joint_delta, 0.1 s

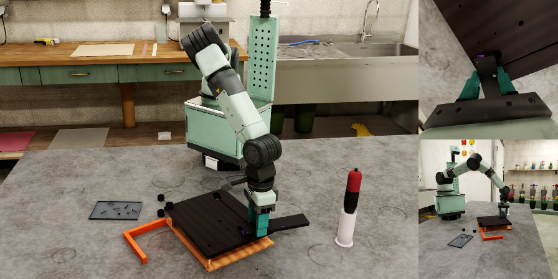R joints -26 66 35 86 -48 44 -64, 366 378 66, -1 -1 -100, -57 -82 1, 40. Camera 1141 840 712, -71 -58 -40, -63 78 0

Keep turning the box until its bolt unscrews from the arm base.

R509507522503473511396490
